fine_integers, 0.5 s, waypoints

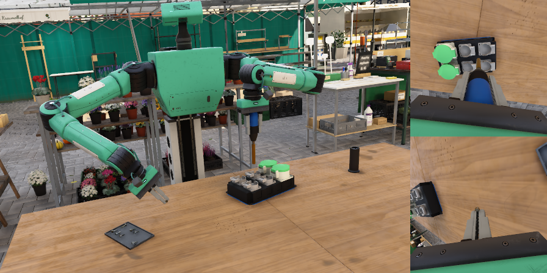R 558 -261 74, 6 61 -79, 14 -79 -59, 3. L 542 104 267, -1 -1 -100, 0 -100 1, 36. Base. Camera 1671 -445 600, -92 29 -27, 32 94 -7
55763,-26065,7415,-24880,-1459,-1271,274,54195,10416,26683,31285,-6,-136,3579,0,0,0

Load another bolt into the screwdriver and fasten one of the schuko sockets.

54893,-20178,9106,-20236,-8094,-5471,0,53982,-1666,28823,31353,-7,-50,0,-1,-11,-2
